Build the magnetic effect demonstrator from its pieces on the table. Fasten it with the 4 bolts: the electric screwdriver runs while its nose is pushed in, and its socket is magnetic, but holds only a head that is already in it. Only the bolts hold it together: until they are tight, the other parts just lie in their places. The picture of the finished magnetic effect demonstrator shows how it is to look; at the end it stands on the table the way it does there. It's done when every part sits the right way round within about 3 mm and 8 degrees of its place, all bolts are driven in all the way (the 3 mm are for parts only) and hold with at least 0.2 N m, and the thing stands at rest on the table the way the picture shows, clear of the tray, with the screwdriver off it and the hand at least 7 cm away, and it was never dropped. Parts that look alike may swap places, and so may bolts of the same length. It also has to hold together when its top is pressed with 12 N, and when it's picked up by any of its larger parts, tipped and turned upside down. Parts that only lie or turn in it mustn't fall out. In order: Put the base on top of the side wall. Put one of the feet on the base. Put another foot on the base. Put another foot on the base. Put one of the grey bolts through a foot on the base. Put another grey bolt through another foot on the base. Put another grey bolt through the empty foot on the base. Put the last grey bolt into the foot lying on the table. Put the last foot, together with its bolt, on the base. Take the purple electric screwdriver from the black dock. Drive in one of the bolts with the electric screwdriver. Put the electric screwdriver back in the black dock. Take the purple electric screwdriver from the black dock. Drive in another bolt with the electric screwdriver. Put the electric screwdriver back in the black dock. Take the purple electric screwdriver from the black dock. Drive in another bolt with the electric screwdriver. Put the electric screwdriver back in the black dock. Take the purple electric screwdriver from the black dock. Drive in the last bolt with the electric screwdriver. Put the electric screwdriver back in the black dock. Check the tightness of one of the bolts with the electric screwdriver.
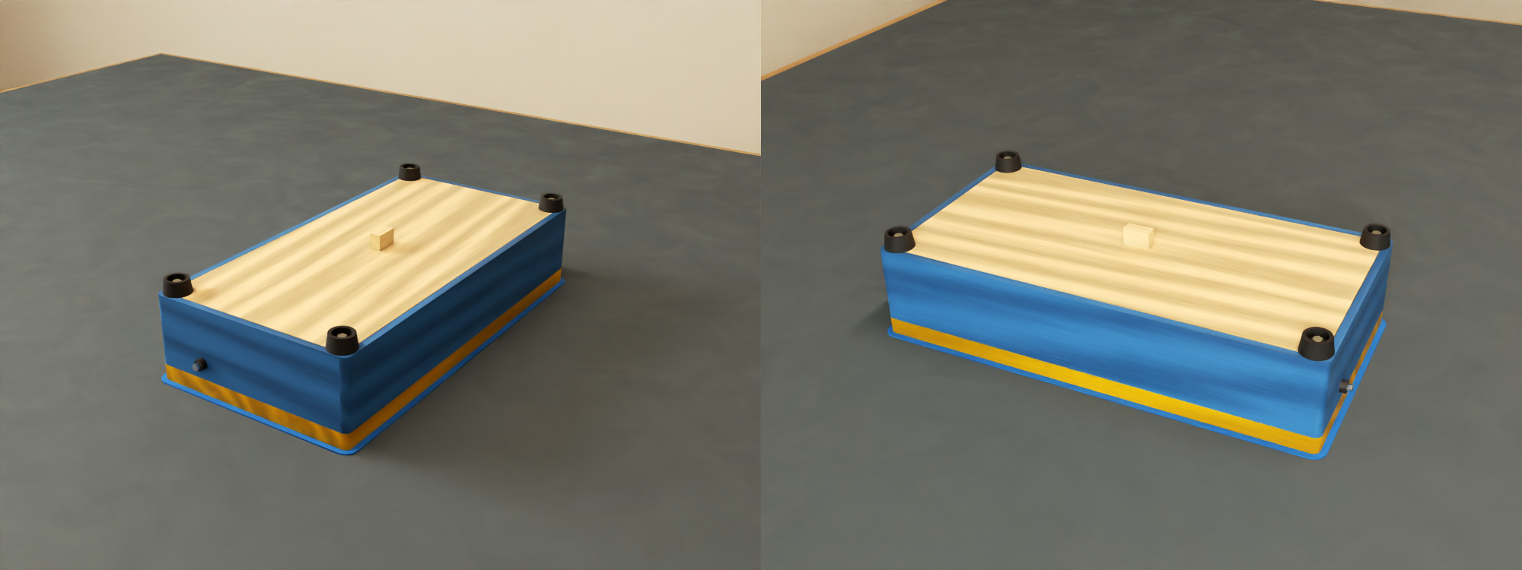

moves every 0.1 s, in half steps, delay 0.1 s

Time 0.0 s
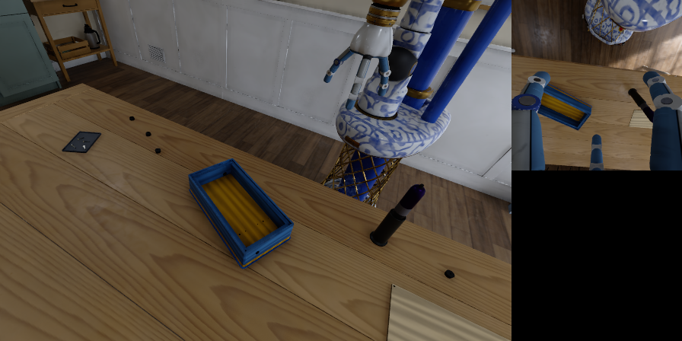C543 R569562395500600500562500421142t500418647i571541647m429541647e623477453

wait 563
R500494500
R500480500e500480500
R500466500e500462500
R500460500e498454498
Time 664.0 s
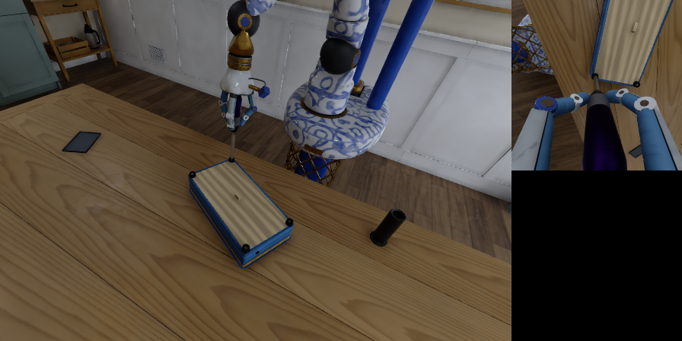C543 R495595400495599488405492469024t500479644i521511645m486508643e550472423

R499500494504500498500t501516492
R497500490508500497500t501516492
R495500487508500497500t501516492
R495498489508500497500t501516492
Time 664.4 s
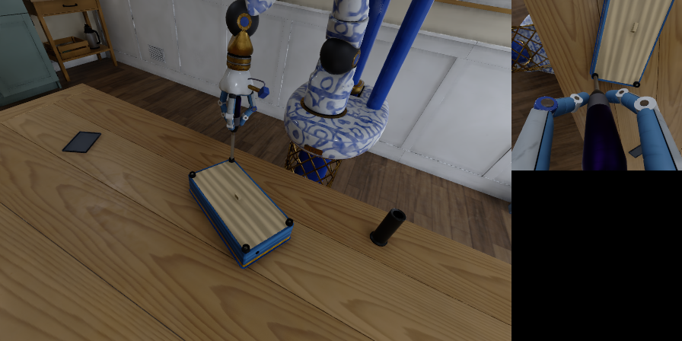C543 R494594399497600492405494469024t500479644i521511645m486508643e550473421

R497498490508500497500t501516492
R497500490508500497500t501516492
Rt501516492
Rt501516492m519491488
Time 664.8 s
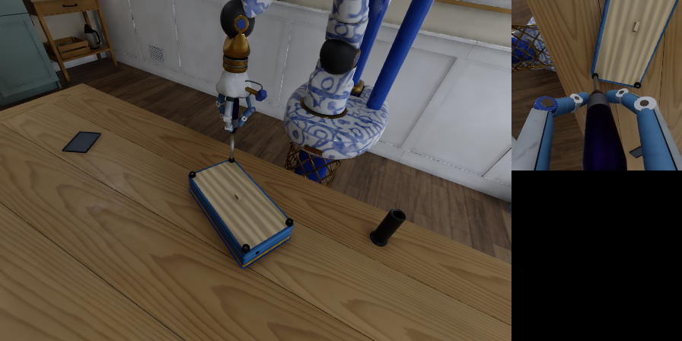C543 R494594397499600497405498469025t500479644i521511645m486508643e549474418

R500500500t501516492
Rt501516492
Rt501516492
Rt501516492
R500502500t501516492
R500508500t501516492
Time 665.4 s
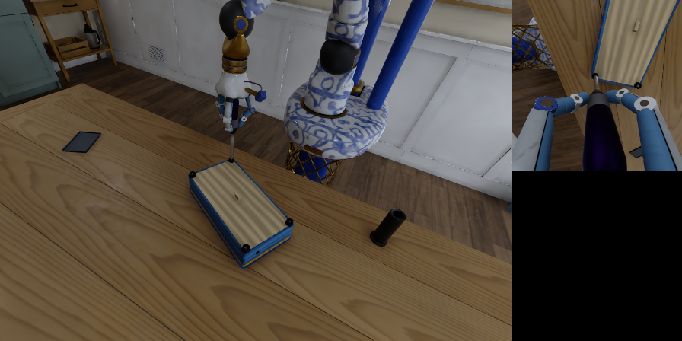C543 R493594397499600497405498469024t500479644i521511645m486508643e549474418

R500514500t501516492i473486482
R500514500t501516492m518490489
R500514500t501516492
R500516500t501516492m518491489
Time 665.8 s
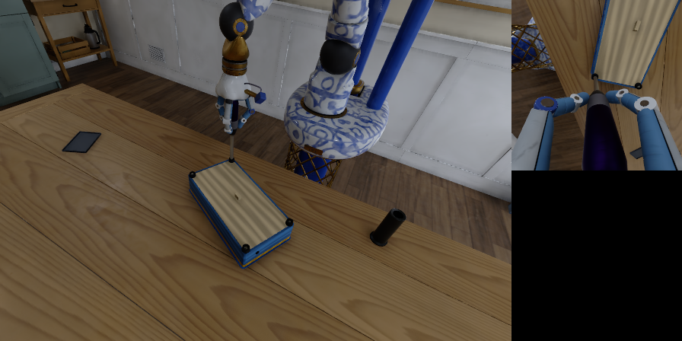C543 R493595397499600497405498469024t500479644i520512645m486507643e548474417

R500518500i475485485m520490488
hold
R502520498
hold
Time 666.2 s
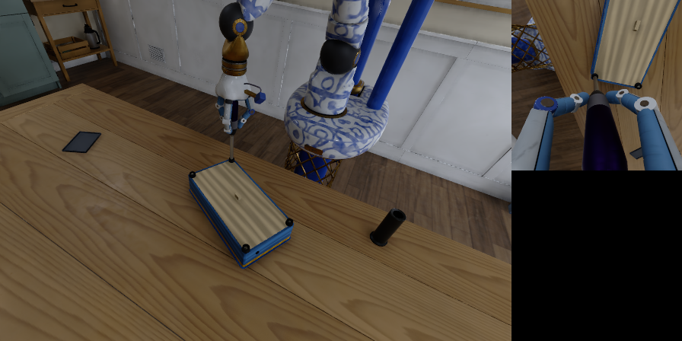C543 R493596397499600497405498469024t500479644i520512645m486507643e548474417

hold
R502520500
hold
hold
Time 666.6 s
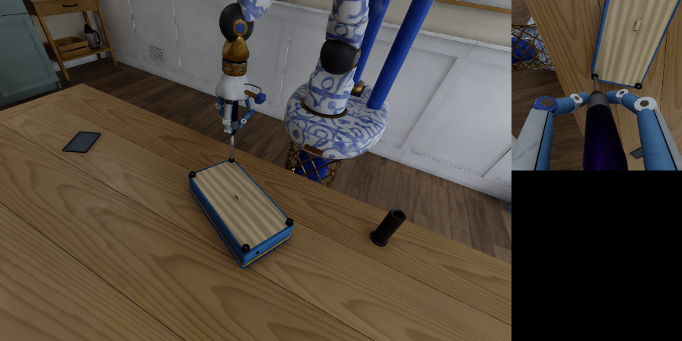C543 R493596397498600497405498469024t500479644i520512645m486507643e548474417

hold
R500522498
hold
R502520500
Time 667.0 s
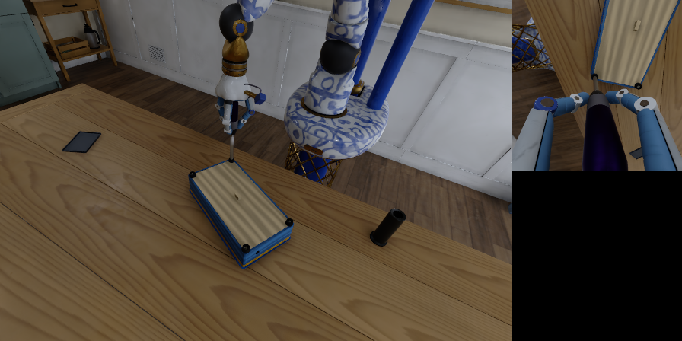C543 R493596397498600497405498469024t500479644i520511645m486507643e548475417

R502520500
hold
hold
R502522498
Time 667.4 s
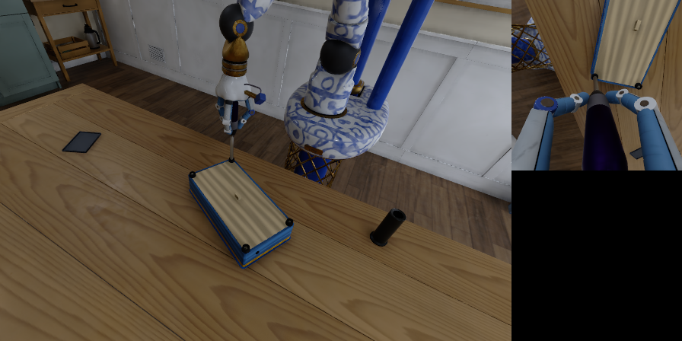C543 R493596397498600497405498469024t500479644i520512645m486507643e548475417

hold
hold
hold
hold
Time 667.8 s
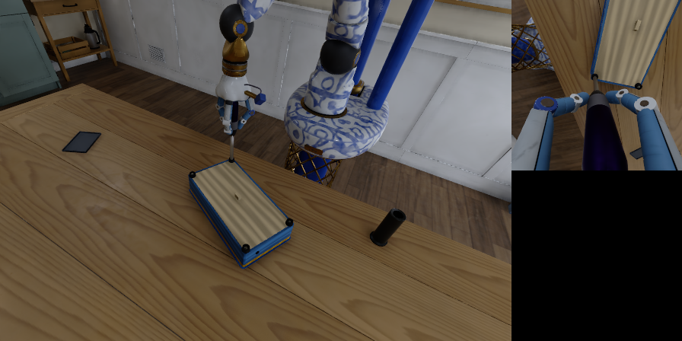C543 R493596397498600497405497469024t500479644i520512645m486507643e548475417

hold
hold
hold
hold
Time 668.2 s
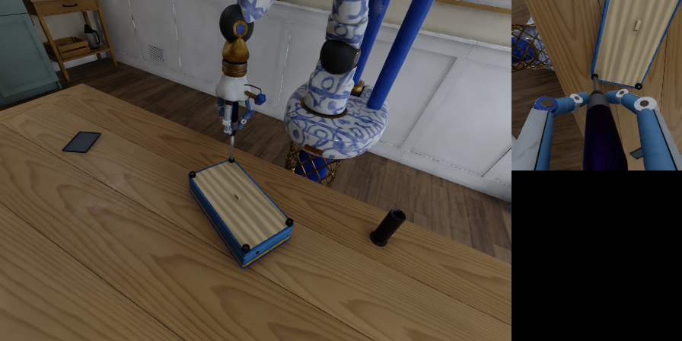C543 R493596397498600497405497469024t500479644i520512645m486507643e548475417

R502522500
hold
hold
hold
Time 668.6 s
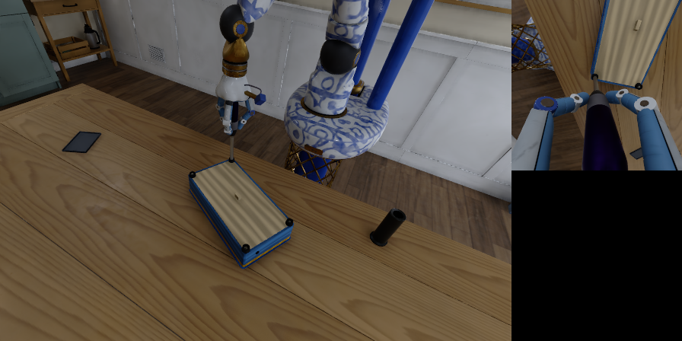C543 R493596397498600497405497469024t500479644i520512645m486507643e547475417

hold
hold
R500522498
hold
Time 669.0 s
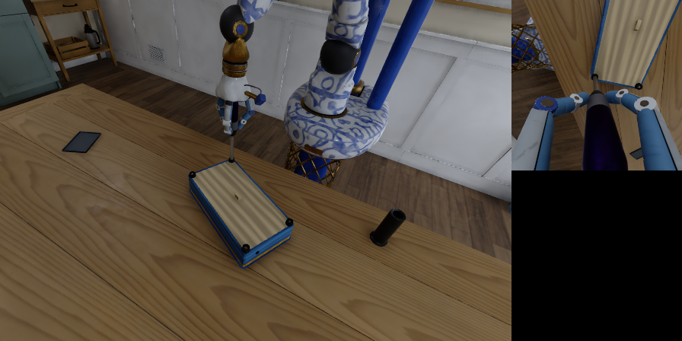C543 R493596397498600497405497469024t500479644i520511645m486507643e547475417

hold
hold
hold
hold
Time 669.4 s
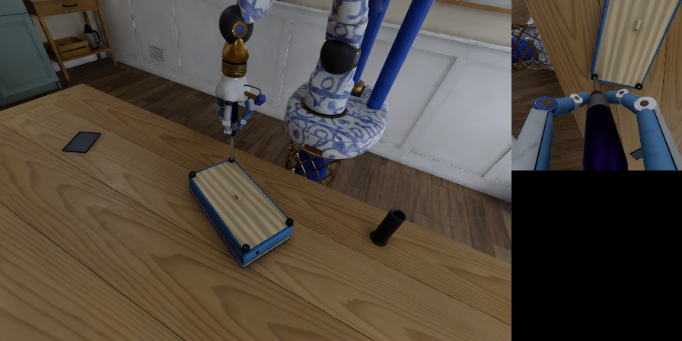C543 R493597397498600497405498469024t500479644i520511645m486507643e547475416

hold
hold
R502522498
hold
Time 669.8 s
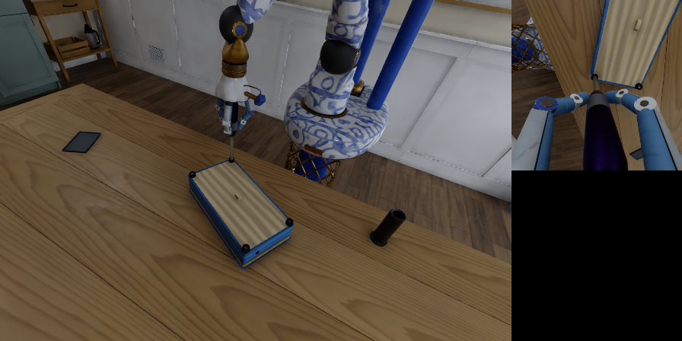C543 R493597397498600497405498469024t500479644i520511645m486507643e547475416

hold
hold
hold
hold
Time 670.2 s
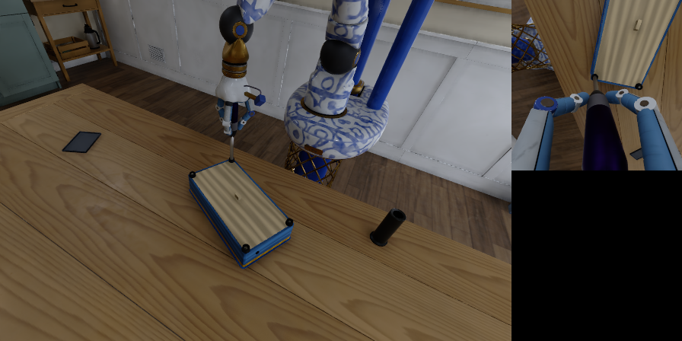C543 R493597397498600497405498469024t500479644i520512645m486507643e547475416

hold
R502522500
hold
hold
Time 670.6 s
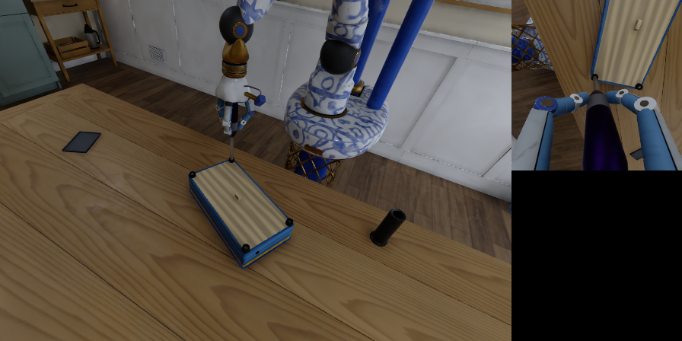C543 R493597397498600497405497469024t500479644i520512645m486507643e547475416

hold
hold
hold
hold
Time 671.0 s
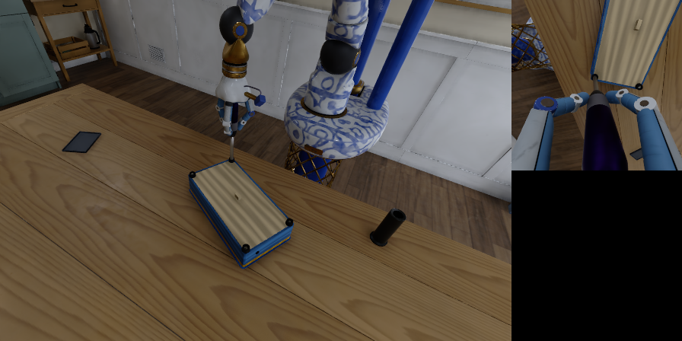C543 R493597397498600497405497468025t500479644i524504645m490513643e547475416

R502520498m515484488
R502522498
R500522500502502498500i473503488
Ri477508491m503477492
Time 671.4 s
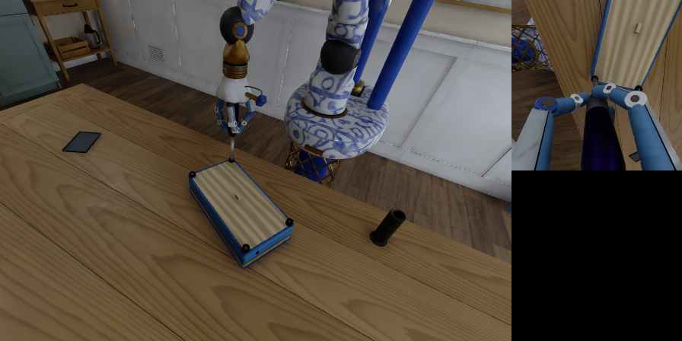C543 R494597396500600496405498467026t500480644i518489640m502521639e547475416

R496522502t500521490i474507489m506474490
Ri473505489
hold
R498522504
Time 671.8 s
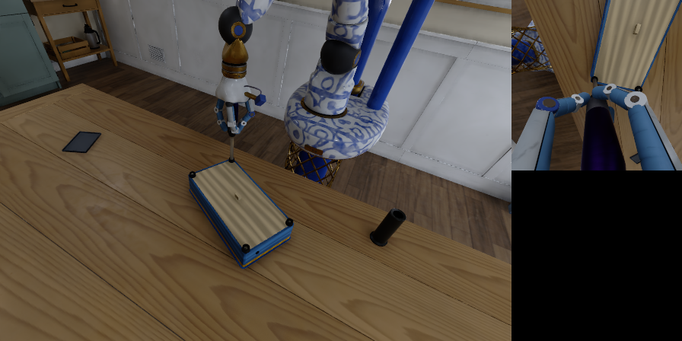C543 R494597396500600495405499468025t500481645i518491641m500521640e546475416

Rm509474489
hold
hold
hold
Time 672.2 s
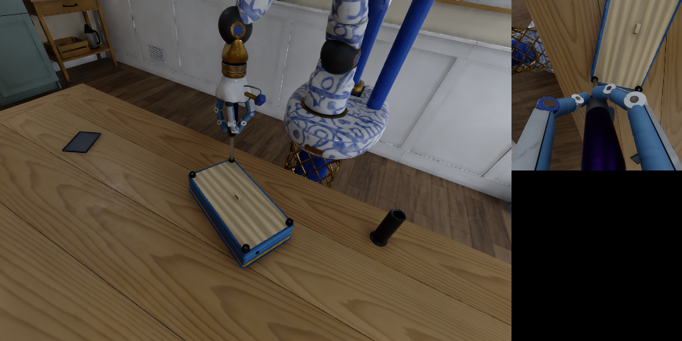C543 R494597396500600495405499469025t500481645i518490641m501520640e546475416

hold
hold
hold
hold
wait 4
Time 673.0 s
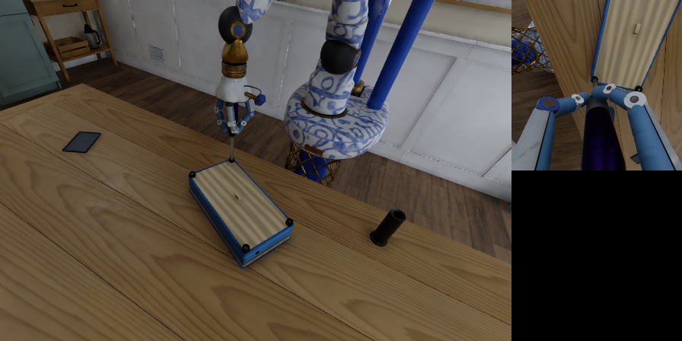C543 R494597396500600495405499469025t500481645i518490641m501520640e546475416

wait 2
R498516504
R498504504
R498496502
R498488502
R498482504
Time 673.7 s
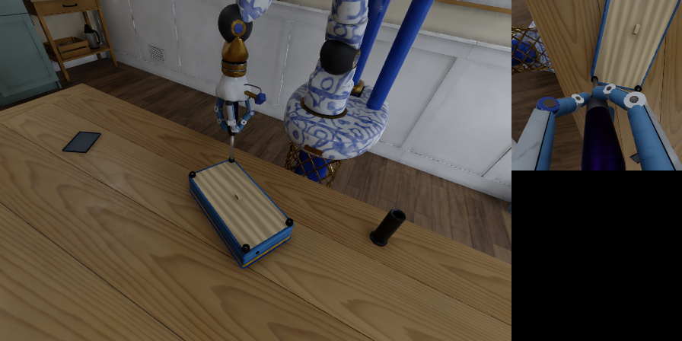C543 R494596396500600496405499469025t500481645i518491642m500521641e548475417

R498472504m510474487
R502470500
R511474493i475503488
R526478479
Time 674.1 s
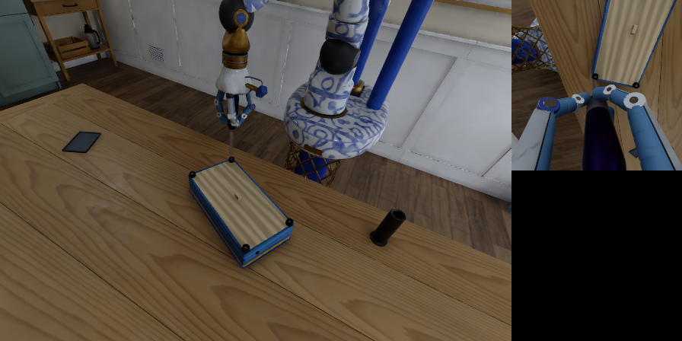C543 R494590396499600497405498469024t500481645i517492642m499521641e551473421

R548484465502500500500
R563488450
R574490441502500500500
R581490438502500498500
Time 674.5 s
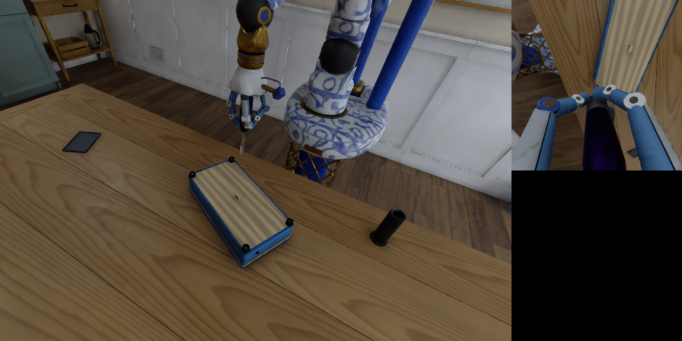C543 R507587386499600499405498469024t500481645i517492642m499521641e557471423

R585488434502500498500
R587488437
R589490441502500498500
R590492445
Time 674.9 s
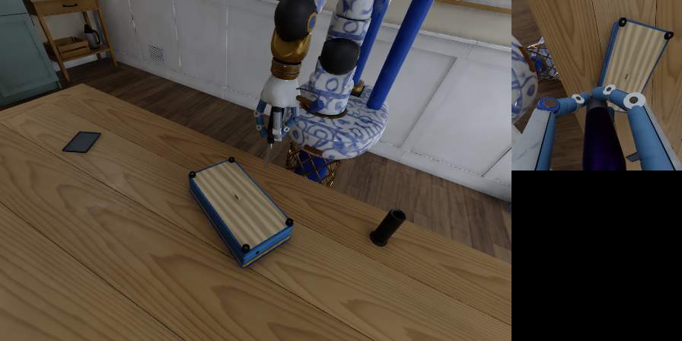C543 R525585373499600501405499469024t500481645i517491641m499521641e562471424

R594494447
R599494454498500500500
R603492458
R604490463m511473486
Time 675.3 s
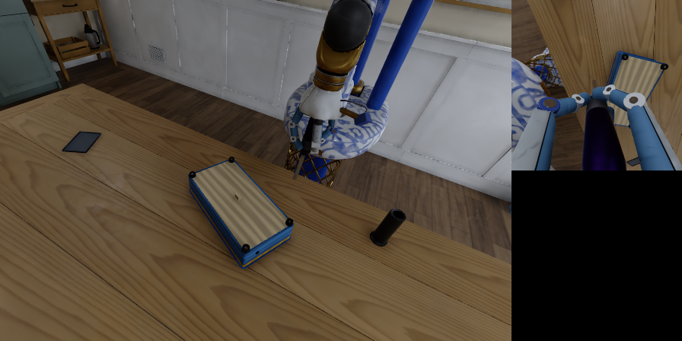C543 R546584362498600501405498469024t500481645i517491641m499521641e566471423

R602490464i476502488
R602490462498500500500t500519490
R604490463
R604490463498498500500
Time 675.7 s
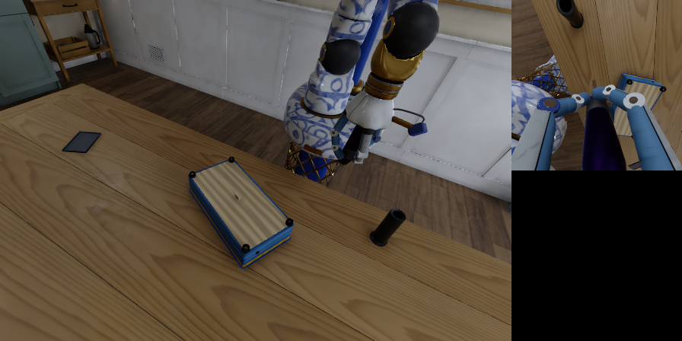C543 R568582354497600500405497469024t500481645i517491641m500521641e570471420

R602492464
R602492466498500500500i477502489
R600494468
R589496473
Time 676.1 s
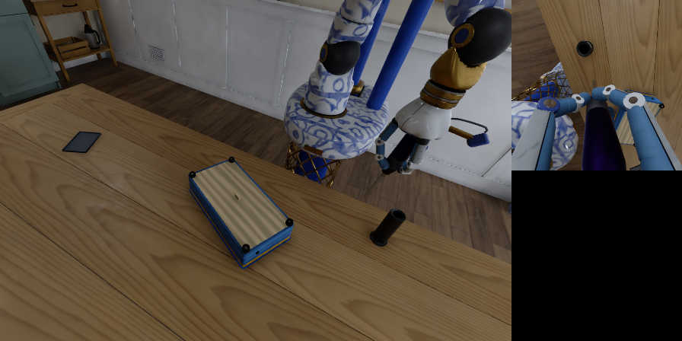C543 R589581346496600499405496469023t500481645i517491641m500521641e575473413

R575498478500500500500t499520490
R556498482t499520490
R539496488t499520490
R521496494t499519489
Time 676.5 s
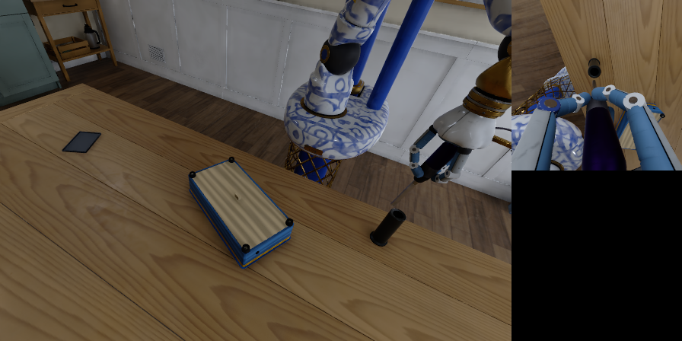C543 R602580342495600500405495469023t500481645i517491641m500521641e579476408

R506498497498500500500t499519489m512474486
Rt499519489i478502489
R498498500t499519489
Rt499519490
Rt499519490
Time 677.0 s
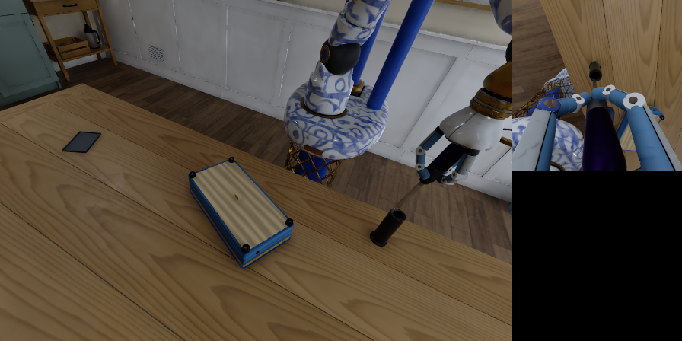C543 R603580342495600499405495469023t500482645i517491641m500521641e580476407

Rt499519490
Rt499519490
Rt499519490
Rt499519490
Rt499519490
Rt499519490
Rt499519490m512473486
Rt499519490
Rt499519490
Rt499519490
Rt499519490i479501490
Rt499519490
Rt499519490
Rt499519489
Rt499519489
Rt499519490
R500504500496500496500t499519490
R500516500489500491500t499519490
R498528500487500491500t499519489m512473485
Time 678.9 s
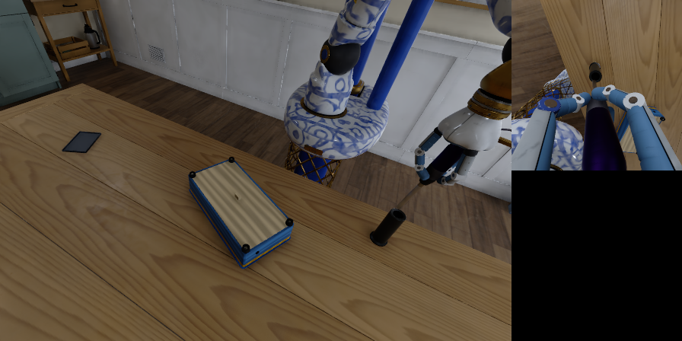C543 R603582342498600495405497469023t500481645i517491641m500521641e579475408

R498540502t499519489
R498552500496500498500t499519489
R498562498t499519489
R498566500t498519489
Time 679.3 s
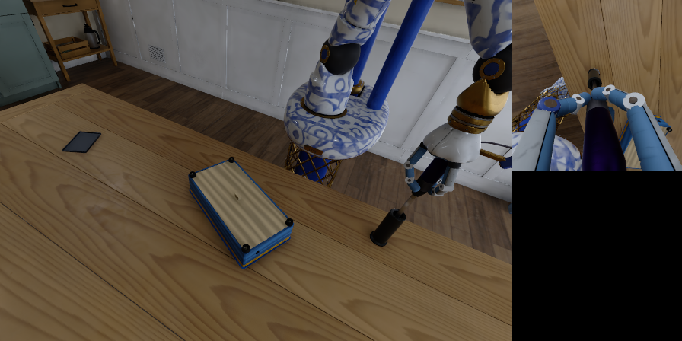C543 R603593341501600491405498469023t500481645i517491641m500521641e580477404

R498566500t498519489i480501490
R498560500t498520489
R500548502t498520489
R500534502t498520489
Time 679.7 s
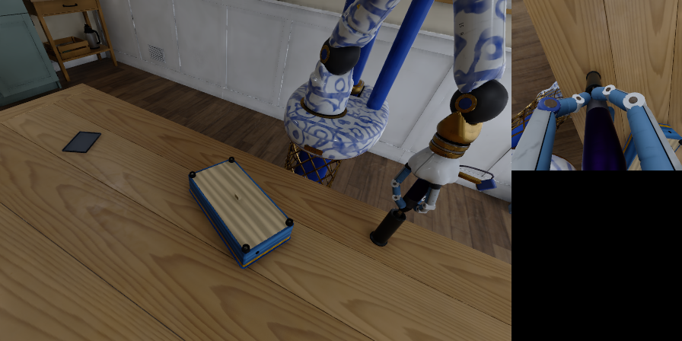C543 R602606341501600492405498469023t500481645i517491641m500521641e583482396

R500522500t498520489
R500514500t498520489i480501491
R500510500t498520489
R500506502t498520489
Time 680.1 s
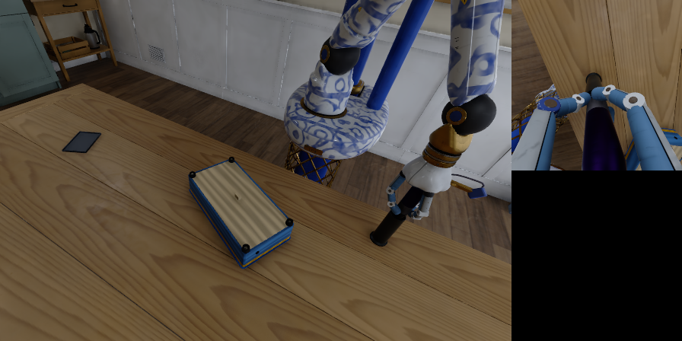C543 R603611341501600491405498469023t500481645i517491641m500521641e584484393

R500502502t498520489
Rt498520489i481501491
Rt498520489
Rt498520489
Rt498520489
R500500500t499511495i490499496m510488492
Rt500501500i499500500m501498500
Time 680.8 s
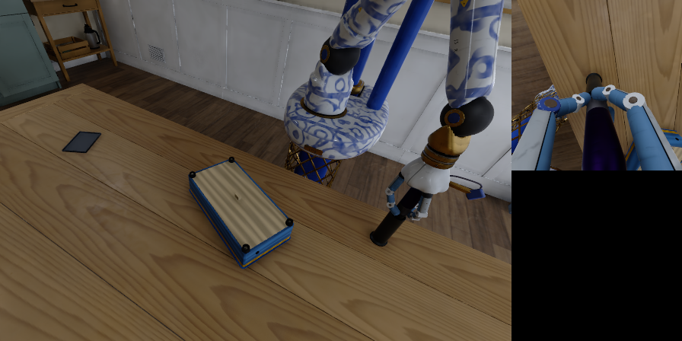C543 R603611341501600491405498469024t500481645i517491641m500521641e584484393

Rt500499500i501501500m499500500
Rt500498500i501501500m498500501
Rt500499499i501502499m498500499
Rt500499499i502502499m498500499
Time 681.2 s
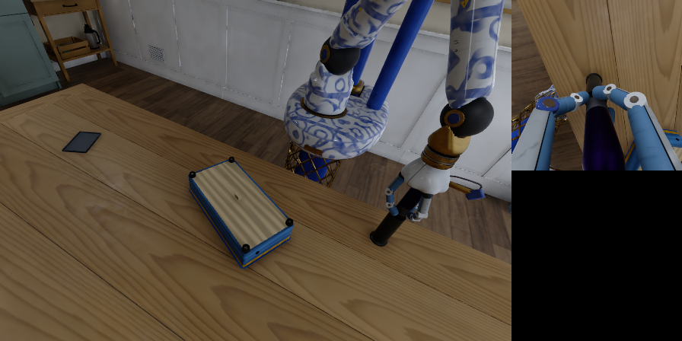C543 R603611341501600491405498469028t500478646i519491642m498523642e584484393

Rt500492500i508512503m488503502
Rt500490500i508515504m481499504
Rt500493501i507514505m480495505
Rt500499501i502512503m488495503
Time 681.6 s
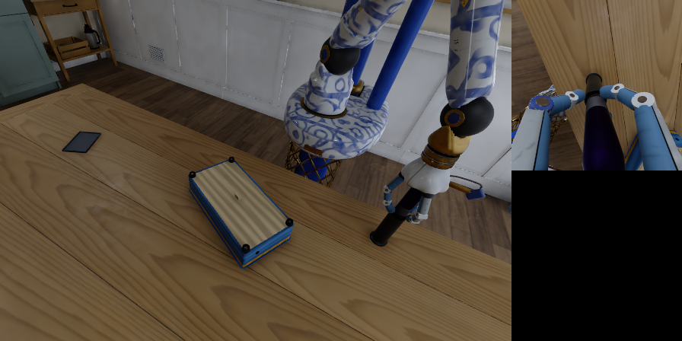C543 R603611341501600491405498469041t500470646i526505645m482522645e584484393

Rt500497501i503511502m489495502
Rt500492500i507511501m488500501
Rt500491500i508508500
Ri506505500
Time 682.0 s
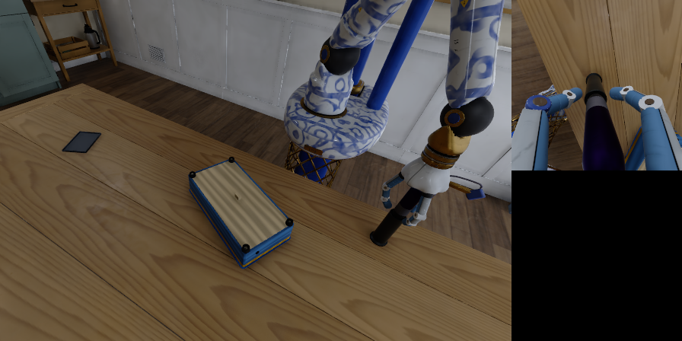C543 R603611341501600491405498469056t500463647i531517647m469519647e584484393

hold
hold
R500494500
R500482500
R500464500
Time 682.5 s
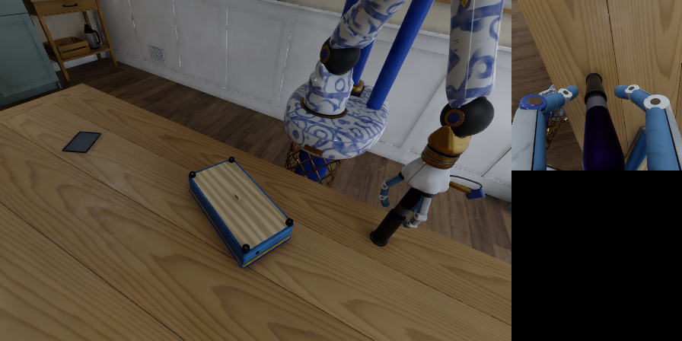C543 R603610341501600491405498469062t500461647i534519647m467520647e584483394

R500444500
R500426500
R500412498
R500412498
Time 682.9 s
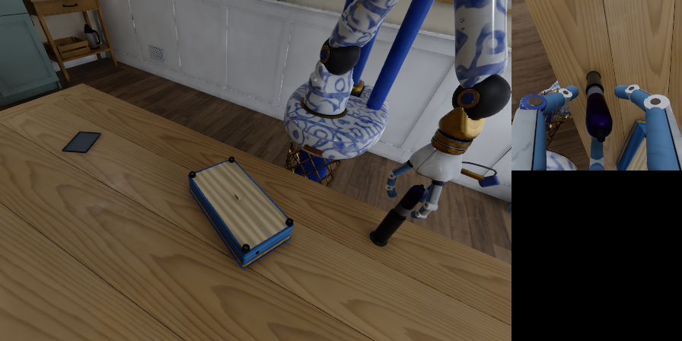C543 R603597341501600491405498469062t500461647i534519647m467520647e580477403

R500420500
R500436500
R500456500
R500474500
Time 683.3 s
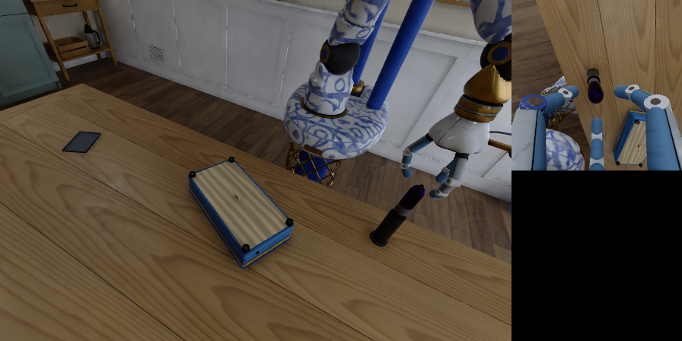C543 R603582341501600491405498469062t500461647i534519647m467520647e578474411

hold
hold
hold
hold
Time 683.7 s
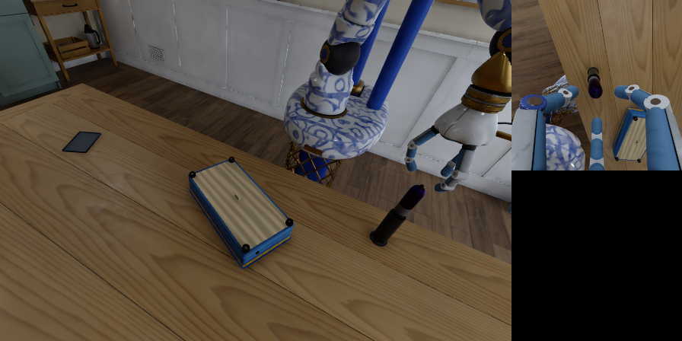C543 R603580341501600491405498469062t500461647i534519647m467520647e578474411

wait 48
R500502500504500500500t500501500i499500500m501499500
R500508500510500501500
R500512498512500503500
R498514498512500503500
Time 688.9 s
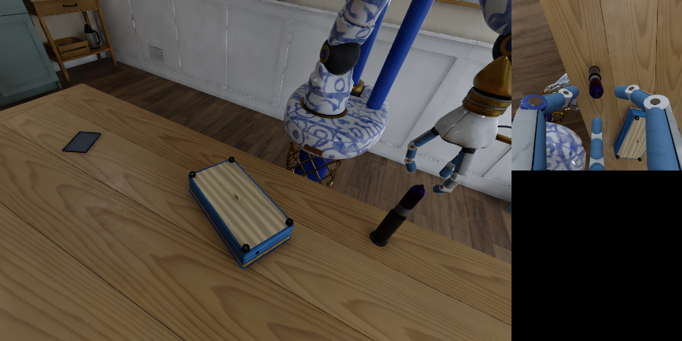C543 R603581341500600497405499469060t500462647i533519647m467519647e579475408

R498510500508500501500
R500504500504500500500
hold
hold
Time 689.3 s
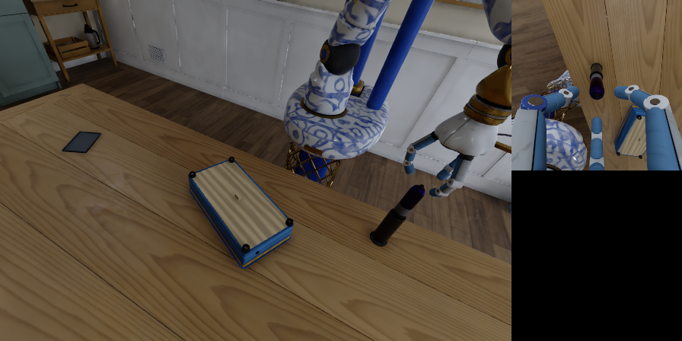C543 R603582341499600501405499469060t500462647i533519647m467519647e579476405

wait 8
Rt500498500i502501500m498501500
R498512504t500496500i503502500m496502500
R497528508
R497548510
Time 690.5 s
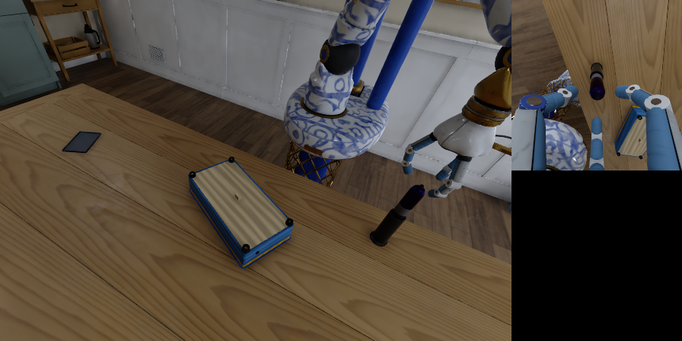C543 R602585342499600501405499469066t500459647i535520647m465520647e579477405

R497562510
R499572506
R500574502
R500566500
